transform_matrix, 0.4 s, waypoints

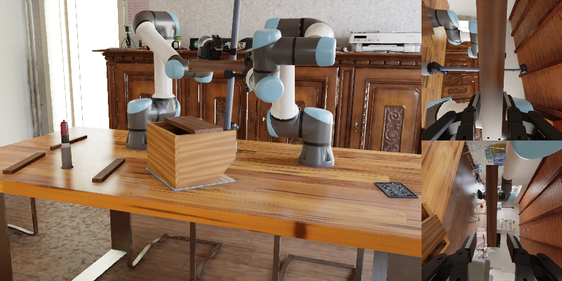R 336 71 447, 85 49 -17, 15 9 99, 52. L 454 212 417, -86 -49 17, 15 9 99, 36. Camera 1868 603 491, -92 -33 -22, -34 94 0
right matrix: -0.501 0.147 0.853 0.336 0.866 0.090 0.493 0.071 -0.004 0.985 -0.172 0.447; gripper: 0.052
left matrix: 0.496 0.150 -0.855 0.454 -0.868 0.085 -0.489 0.212 0.000 0.985 0.172 0.417; gripper: 0.036

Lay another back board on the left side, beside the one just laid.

right matrix: -0.501 0.147 0.853 0.364 0.865 0.089 0.493 0.093 -0.004 0.985 -0.172 0.442; gripper: 0.055
left matrix: 0.496 0.149 -0.856 0.454 -0.868 0.087 -0.488 0.212 0.002 0.985 0.172 0.417; gripper: 0.028
